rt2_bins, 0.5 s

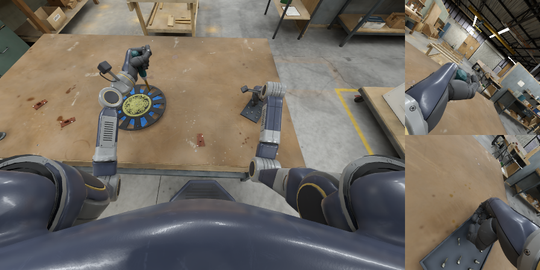R 589 -277 760, 2 0 -100, 98 -19 2, 1, tips 17 35 106, 18 58 108, 7 43 74, -10 40 66, -21 39 59. L 600 184 1025, 51 -86 -6, -85 -48 -24, 0, tips 34 -65 102, 20 -41 66, 5 -39 66, -9 -33 62, -22 -32 59. Base. Head 0 64. Camera 95 1 1351, 44 0 -90, 0 -100 0

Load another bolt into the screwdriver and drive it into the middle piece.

0 126 120 129 128 128 128 250 128 128 128 128 129 128 128 128 128 128 128 128 128 128 128 128 128 128 128 128 128 255 128 128 128 128 128 128 128 128 128 128 128 128 128 128 128 128 128 128 128 128
